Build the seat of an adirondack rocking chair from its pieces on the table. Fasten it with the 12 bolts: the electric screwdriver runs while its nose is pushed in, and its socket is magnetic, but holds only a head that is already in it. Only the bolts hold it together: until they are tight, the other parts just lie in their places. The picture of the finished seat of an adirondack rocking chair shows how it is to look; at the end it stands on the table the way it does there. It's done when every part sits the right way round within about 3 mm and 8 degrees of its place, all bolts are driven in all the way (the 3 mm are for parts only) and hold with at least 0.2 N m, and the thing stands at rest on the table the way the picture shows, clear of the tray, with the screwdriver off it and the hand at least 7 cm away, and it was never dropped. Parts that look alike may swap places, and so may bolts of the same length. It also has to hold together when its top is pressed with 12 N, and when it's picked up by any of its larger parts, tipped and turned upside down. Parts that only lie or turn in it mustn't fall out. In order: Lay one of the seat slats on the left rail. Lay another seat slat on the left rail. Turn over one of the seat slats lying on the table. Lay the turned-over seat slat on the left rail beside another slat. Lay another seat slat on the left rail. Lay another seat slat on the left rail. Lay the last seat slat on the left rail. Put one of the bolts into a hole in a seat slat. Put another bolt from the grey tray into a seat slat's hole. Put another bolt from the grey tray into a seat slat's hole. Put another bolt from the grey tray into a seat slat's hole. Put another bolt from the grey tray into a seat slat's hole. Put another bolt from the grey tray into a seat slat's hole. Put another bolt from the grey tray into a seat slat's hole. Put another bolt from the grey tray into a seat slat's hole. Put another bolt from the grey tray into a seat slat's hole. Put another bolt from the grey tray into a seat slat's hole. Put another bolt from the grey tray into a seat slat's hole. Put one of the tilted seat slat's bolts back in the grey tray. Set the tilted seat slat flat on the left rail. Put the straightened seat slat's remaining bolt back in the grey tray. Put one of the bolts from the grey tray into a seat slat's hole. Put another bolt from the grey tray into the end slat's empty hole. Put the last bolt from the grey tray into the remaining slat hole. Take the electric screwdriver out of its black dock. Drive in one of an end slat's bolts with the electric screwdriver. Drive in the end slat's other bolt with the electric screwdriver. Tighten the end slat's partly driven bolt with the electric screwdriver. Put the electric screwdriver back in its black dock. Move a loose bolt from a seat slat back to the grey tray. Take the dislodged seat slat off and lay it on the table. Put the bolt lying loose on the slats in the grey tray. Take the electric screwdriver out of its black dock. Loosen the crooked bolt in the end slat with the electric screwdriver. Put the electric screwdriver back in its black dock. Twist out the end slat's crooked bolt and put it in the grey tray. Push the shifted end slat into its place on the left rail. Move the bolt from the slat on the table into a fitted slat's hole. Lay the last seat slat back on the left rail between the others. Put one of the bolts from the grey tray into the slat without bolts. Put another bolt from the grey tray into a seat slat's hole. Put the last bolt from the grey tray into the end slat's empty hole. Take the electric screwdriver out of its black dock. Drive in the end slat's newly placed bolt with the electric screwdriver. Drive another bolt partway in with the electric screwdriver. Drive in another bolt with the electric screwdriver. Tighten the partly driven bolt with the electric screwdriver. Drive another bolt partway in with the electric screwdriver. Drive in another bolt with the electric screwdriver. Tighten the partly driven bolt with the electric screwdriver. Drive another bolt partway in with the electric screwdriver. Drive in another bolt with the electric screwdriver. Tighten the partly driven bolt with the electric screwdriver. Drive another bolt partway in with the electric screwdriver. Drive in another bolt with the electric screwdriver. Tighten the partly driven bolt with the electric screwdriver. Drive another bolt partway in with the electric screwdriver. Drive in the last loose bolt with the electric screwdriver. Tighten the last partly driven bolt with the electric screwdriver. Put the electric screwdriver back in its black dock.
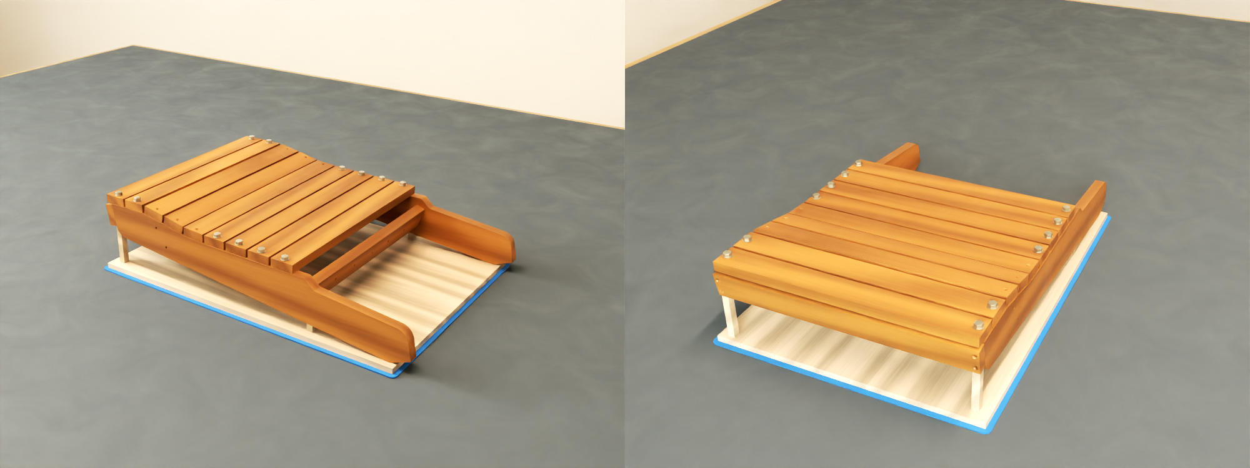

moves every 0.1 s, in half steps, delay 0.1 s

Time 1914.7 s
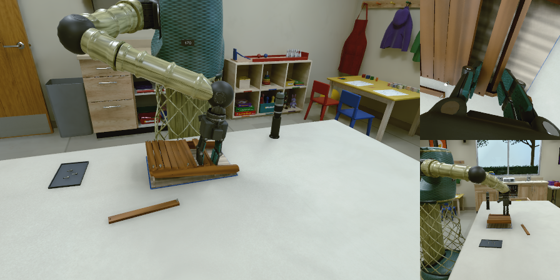C526 R499613449484599495594517528042e397516471

hold
hold
hold
hold
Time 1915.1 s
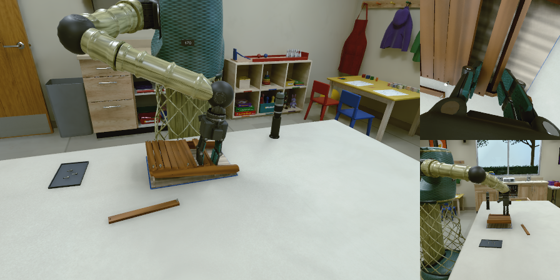C526 R499613449484599495594517528042e397516471

hold
hold
hold
hold
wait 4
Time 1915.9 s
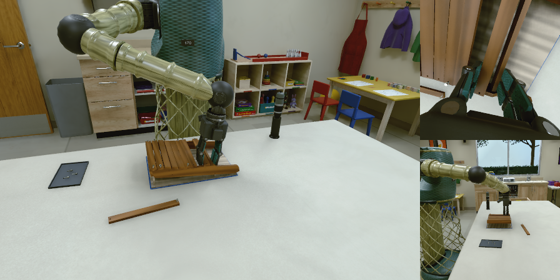C526 R499613449484599495594517528042e397516471

hold
hold
hold
hold
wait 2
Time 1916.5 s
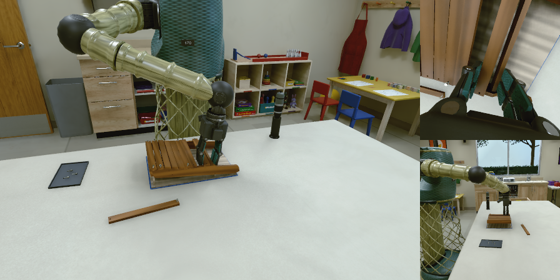C526 R499613449484599495594517528042e397516471

hold
hold
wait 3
R498502500
R498502500498500504500
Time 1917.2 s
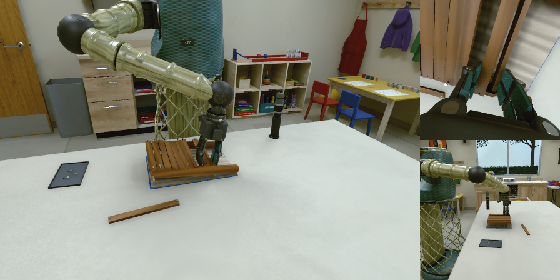C526 R499613449484599496594517528042e397516471

R500502500
hold
hold
hold
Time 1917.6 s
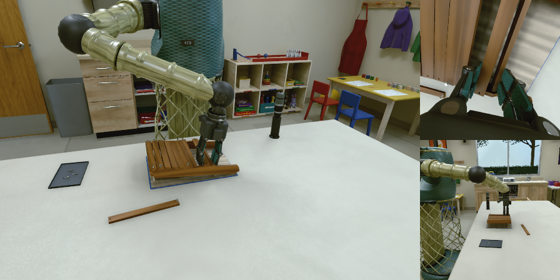C526 R499613449483598495594518528042e397516471

hold
hold
hold
hold
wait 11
